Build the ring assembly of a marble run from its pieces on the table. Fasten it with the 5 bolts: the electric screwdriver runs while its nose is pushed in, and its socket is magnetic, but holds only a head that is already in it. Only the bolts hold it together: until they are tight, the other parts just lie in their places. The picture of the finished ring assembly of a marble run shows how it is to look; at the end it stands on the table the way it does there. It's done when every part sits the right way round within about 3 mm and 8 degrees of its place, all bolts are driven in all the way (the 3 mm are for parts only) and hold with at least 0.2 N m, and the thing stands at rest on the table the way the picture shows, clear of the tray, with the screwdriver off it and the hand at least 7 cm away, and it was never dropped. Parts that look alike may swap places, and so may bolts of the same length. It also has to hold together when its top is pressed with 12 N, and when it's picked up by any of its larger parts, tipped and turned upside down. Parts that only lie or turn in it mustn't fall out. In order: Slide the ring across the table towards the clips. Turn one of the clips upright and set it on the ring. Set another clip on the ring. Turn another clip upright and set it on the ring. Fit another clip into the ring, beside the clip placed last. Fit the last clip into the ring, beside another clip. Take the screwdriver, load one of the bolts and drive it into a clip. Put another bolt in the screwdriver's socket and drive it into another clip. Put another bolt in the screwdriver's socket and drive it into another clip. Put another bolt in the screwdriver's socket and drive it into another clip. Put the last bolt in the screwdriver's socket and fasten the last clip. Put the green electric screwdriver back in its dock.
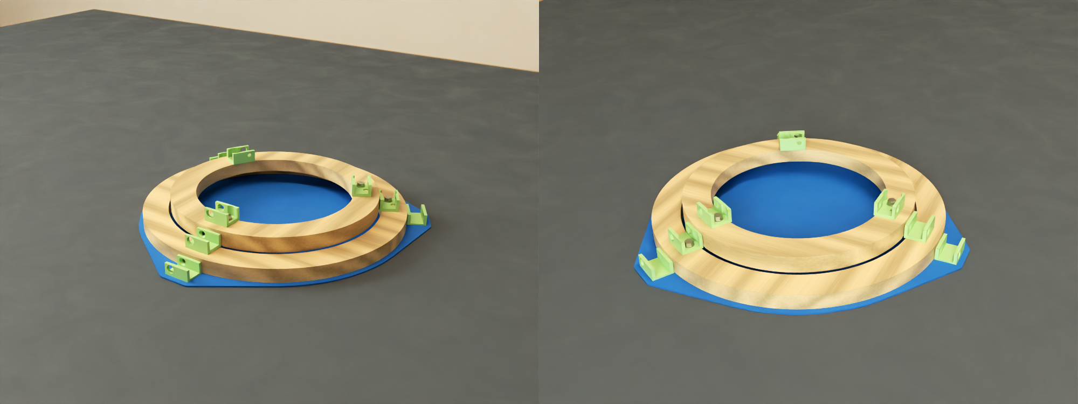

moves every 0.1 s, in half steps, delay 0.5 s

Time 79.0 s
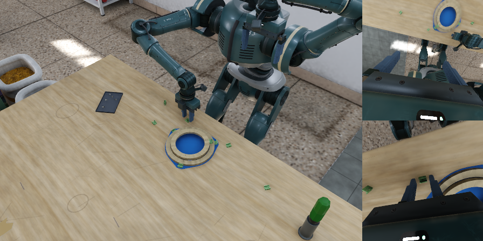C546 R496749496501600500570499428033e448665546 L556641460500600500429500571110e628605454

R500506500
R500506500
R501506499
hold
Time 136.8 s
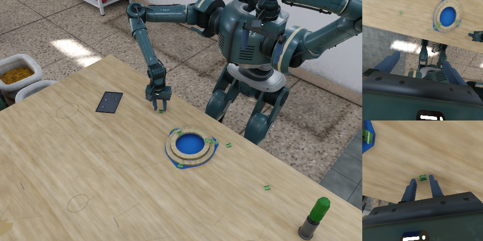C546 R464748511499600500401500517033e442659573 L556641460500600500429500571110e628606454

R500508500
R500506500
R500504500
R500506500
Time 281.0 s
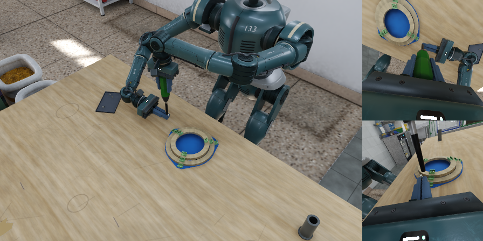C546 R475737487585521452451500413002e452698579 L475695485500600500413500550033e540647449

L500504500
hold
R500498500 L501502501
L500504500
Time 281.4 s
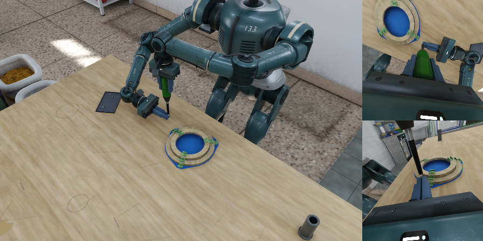C546 R475737487585521452451500413002e452698579 L475697486500600500413499550033e541648449

R500498500 L500498500
hold
hold
hold
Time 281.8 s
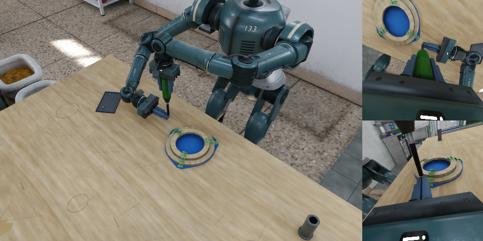C546 R475737487585522452451500413002e452698579 L475698486499600500413499550033e541648449

hold
hold
hold
hold
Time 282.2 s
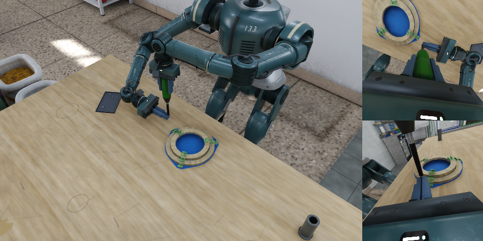C546 R475737487585521452451500413002e452698579 L475698486500600500413499550033e541648449

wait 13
L501498501500494500500
L501498504500480500500
L500498503500468500500
L500498500500458500500
R500500500 L500498497501452499500
L502500496500448500500
L504500499500450500500
L506500500500454500500
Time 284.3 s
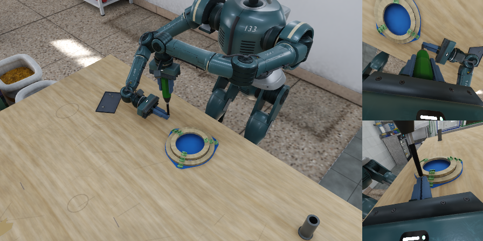C546 R475737487585521452451500413002e452698579 L475698487500600500408500538033e540648449

L504500502499470499500
L500498503499510499500
L499498501499550499500
L497498500501578499500
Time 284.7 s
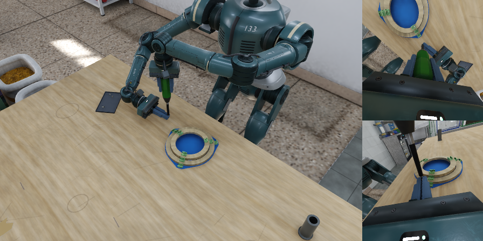C546 R475737487585521452451500413002e452698579 L475698486499600500400499503033e541648449

L499498501501592499500
L497498503499598499500
L498498504500598500500
L499498501501594499500
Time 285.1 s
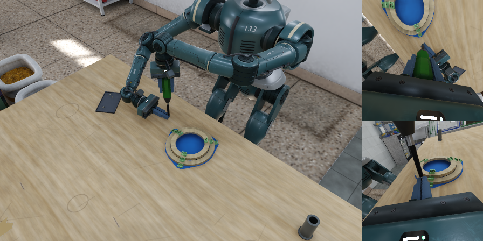C546 R475737487585521452451500413002e452698579 L476698487499600500400499507033e541648449

L499498501501580499500
L500498503501554499500
L500496503500516500500
L501496501500466500500
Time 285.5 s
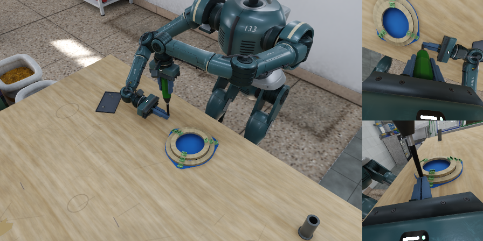C546 R475737487585521452451500413001e452698579 L475698487500600500427500568033e540649449

L501496499500428500500
L503496497503410500500
L503494497503420500500
L501494499500454500500
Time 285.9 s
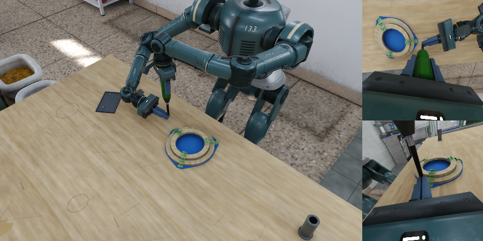C546 R475737487585521452451500413002e452698579 L475698487500600500458500591033e540650450

hold
L501496501500498500500
L500496500
hold
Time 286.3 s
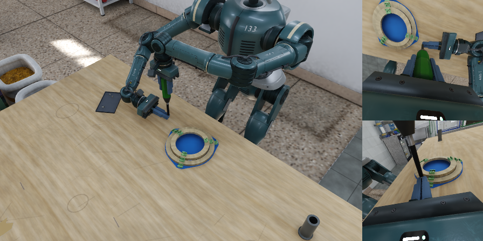C546 R475736487585521452451500413001e452698579 L475698486500600500417500555033e540649449

hold
R500502500500500500514
R500502500501500501511
hold
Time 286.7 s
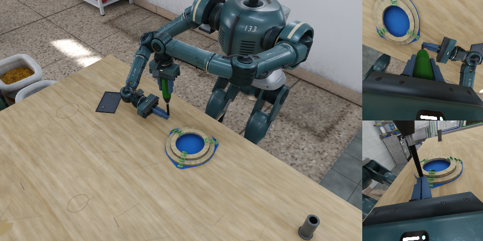C546 R475736487585521452451500413001e452698579 L475698487500600500413500549033e540649449

R500500500500500500500
hold
L500496500
L500494500
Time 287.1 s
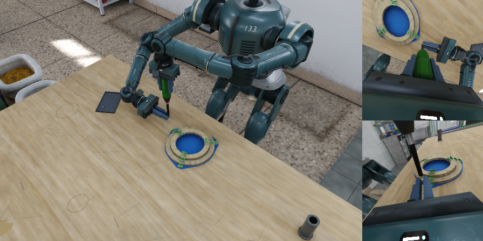C546 R475737487585521452451500413012e452698579 L475698487500600500413500549033e540649449

L501490501
L501486501
L501482501
L500480500
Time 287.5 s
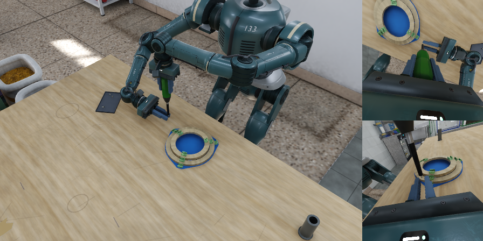C546 R475737487585521452451500413012e452698579 L475698486500600500413500549033e540649449

L500484500
L500488500
L500492500
hold
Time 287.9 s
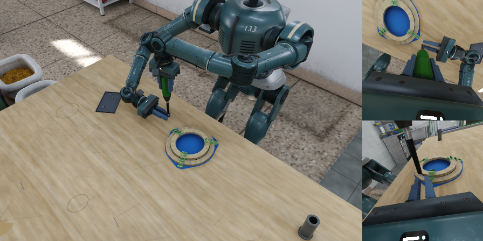C546 R475737487585521452451500413012e452698579 L475695487500600500413500549033e540648449

hold
hold
hold
hold
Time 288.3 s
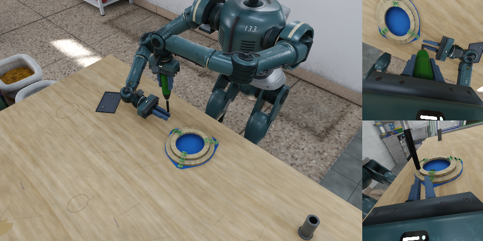C546 R475737487585521452451500413012e452698579 L475693487500600500413500549033e540646450

hold
hold
hold
hold
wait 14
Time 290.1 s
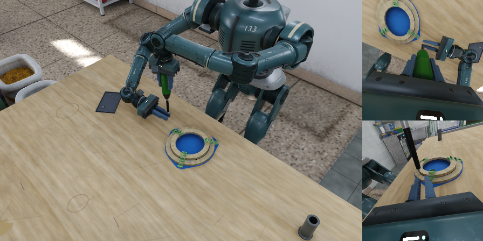C546 R475737487585521452451500413012e452698579 L475693487500600500413500549033e540646450

hold
hold
hold
hold
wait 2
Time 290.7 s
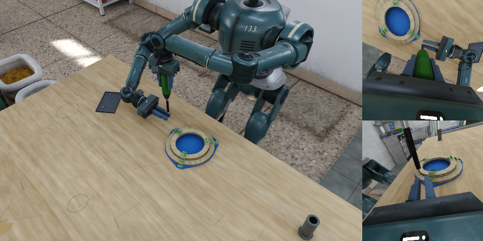C546 R475737487585521452451500413012e452698579 L475693487500600500413500549033e540646450

hold
hold
hold
hold
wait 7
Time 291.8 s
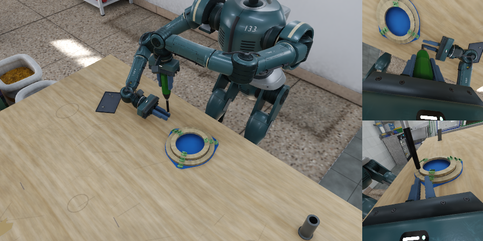C546 R475737487585521452451500413012e452698579 L475693487500600500413500549033e540646450

hold
hold
hold
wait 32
L503498497
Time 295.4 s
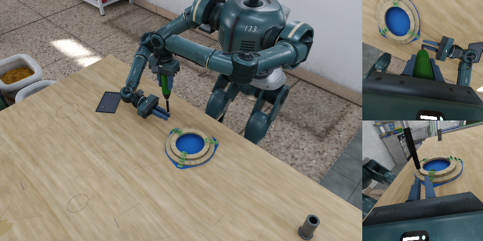C546 R475737487585521452451500413012e452698579 L475693487500600500413500549033e540646450

L510498494499500499500
L524500484496500498500
L543504473493500495500
R504498499501500501503 L563510460491500492500
R512494495 L578518449488500489500
R526488490502500506494 L587524444485500489500
R548484479505500512500 L591526443485500489500
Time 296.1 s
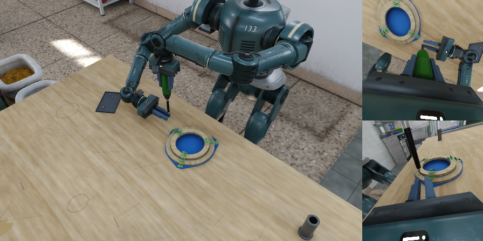C546 R475737487585521452451500413012e452698579 L477693486500600499413501550033e542646448

R568484469508502515500 L587524447485500489500
R584490463510502518500 L566522460489500491500
R589502461512502519500 L543520473493500493500
R584516463510500518500 L521514487
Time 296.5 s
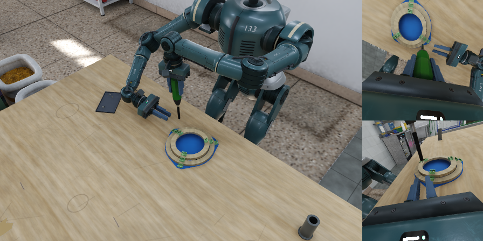C546 R477736486585522452451501413015e452697580 L490696477506599492413509549033e551646439

R571528469508500515500 L507508496499500499500
R551532479505500512500
R529528488504502507500e503498476
R513520494
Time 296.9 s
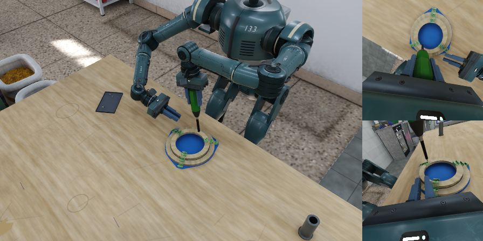C546 R492734479581535453450500413008e450695577 L506702467512598483414519548033e560648432

R503514497
L500498500
hold
hold
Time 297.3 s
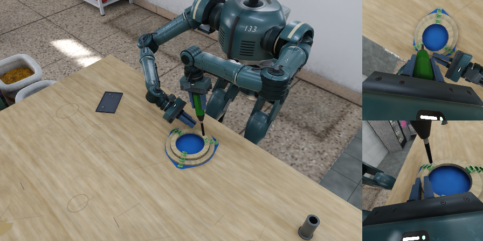C546 R505739474577545455450500413008e451695569 L508704466513597482415520548033e561648431

hold
hold
hold
hold
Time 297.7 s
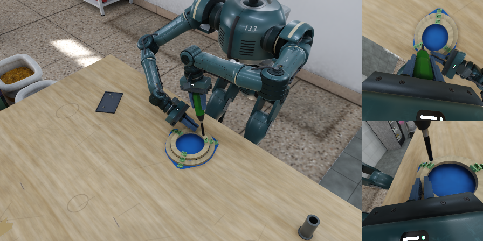C546 R506742473577546455449500414008e451696569 L508704466513597482415520548033e561648431

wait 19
L501500501
L503504503
L504506504
L507506505
L507504505
L507504505
L505504506
L504506504
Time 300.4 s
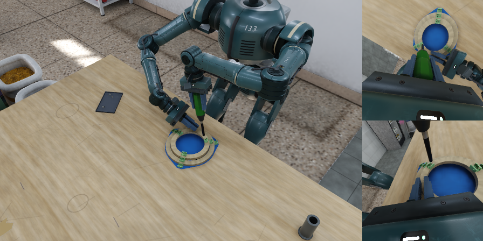C546 R506742473577546455449500414008e451696569 L508705466513597482415520548033e561649431

L503506503
L501506501
L501506499
L500506497
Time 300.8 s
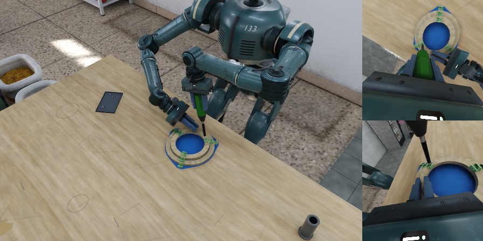C546 R506742473577546455449500414008e451696569 L510706467513597482415520548033e561649431

L500504497
L500502497
L500502497
hold
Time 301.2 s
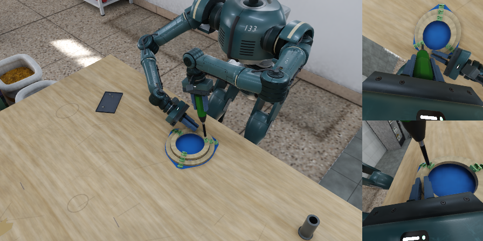C546 R506742473577546455449500414008e451696569 L510708468513597482415520548033e561650431

L500502500
L500502500
L500498500
hold
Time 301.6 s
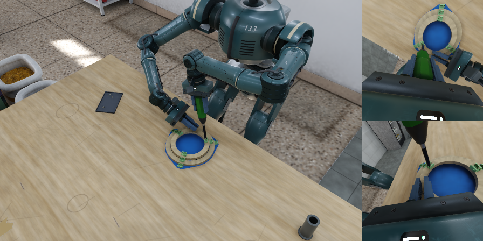C546 R506742473577546455449500414008e451696569 L510709467513597482415520548033e562651430

hold
hold
hold
hold
hold
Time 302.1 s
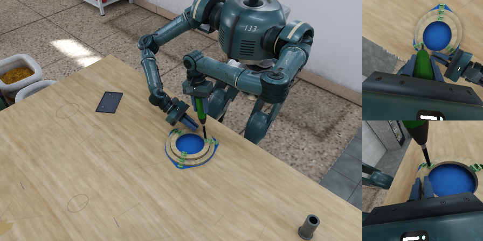C546 R506742473577546455449500414008e451696569 L510709467513597482415520548033e562651430

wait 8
L499498501
hold
L497498503
L500498503
hold
L504498496503500503500
L506498492508500506500
L508498488509500508500
L511496485512500508500
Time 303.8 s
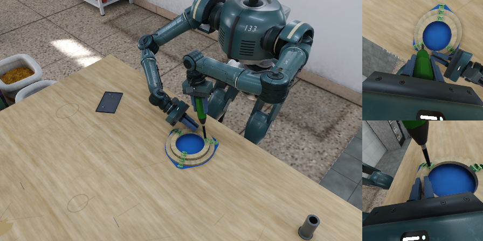C546 R506742473577546455449500414008e451696569 L510709467513597482415520548033e561651431

L512498484512500508500
L512498484512500508500
L511498485512500508500
L509498484512500508500
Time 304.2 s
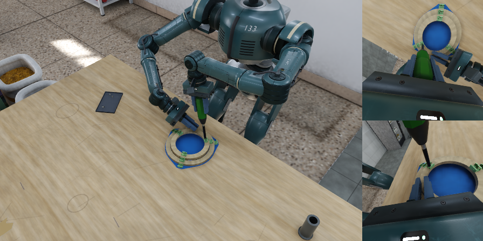C546 R506742473577546455449500414008e451696569 L511709466510598485414516548033e565652428

L509500486509500508500
L508500491507500505500
hold
hold
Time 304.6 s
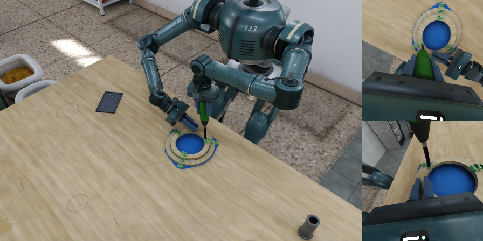C546 R506742473577546455449500414008e451696569 L513709463504600494413507549033e574654424

hold
hold
hold
hold
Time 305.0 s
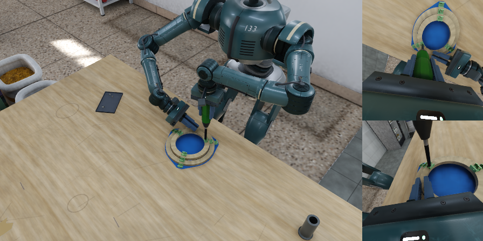C546 R506742473577546455449500414008e451696569 L515710460500600500413500550033e580656422

L499498499
R500504500
R500508500 L496500498
R500508500
R499506501
R499506501
R500506500 L500500500
